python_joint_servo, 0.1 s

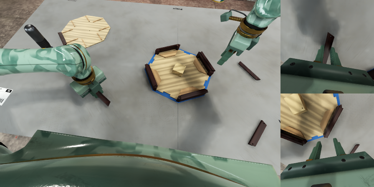R joints 129 38 -139 90 133 -71 173, 559 -288 112, 0 0 -100, 90 -44 0, 40. L joints 77 58 -88 134 99 -103 -16, 364 221 32, 0 0 -100, 82 -57 0, 21. Torso joints 238. Base. Camera 171 8 489, 43 6 -90, 14 -99 0
right.servo_j([2.256, 0.671, -2.426, 1.578, 2.326, -1.239, 3.014])
right.gripper.move(0.040)
left.servo_j([1.343, 1.017, -1.530, 2.331, 1.730, -1.796, -0.287])
left.gripper.move(0.021)
torso.move(0.238)
base.move(0.000, 0.000, 0.000)

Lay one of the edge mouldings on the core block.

left.servo_j([1.432, 1.029, -1.512, 2.369, 1.857, -1.854, -0.244])
left.gripper.move(0.018)
